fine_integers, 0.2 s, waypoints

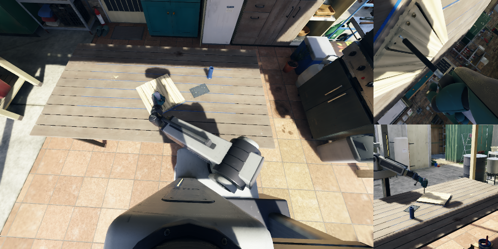R 521 347 144, 84 -54 -11, 51 83 -22, 0, tips 35 65 102, 18 32 74, 5 29 74, -8 26 69, -20 27 70. Base. Camera 9 174 884, 36 1 -93, 3 -100 0
52079,34685,14403,2932,16916,-5977,0,3533,6534,10177,1850,3202,7442,527,2896,7422,-814,2600,6859,-1954,2723,7015,0,0,0

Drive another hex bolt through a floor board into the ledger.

51095,34546,14762,3139,16370,-5804,0,3433,6764,10095,1884,3163,7319,526,2886,7458,-851,2886,5261,-1671,2716,5015,1,-9,0
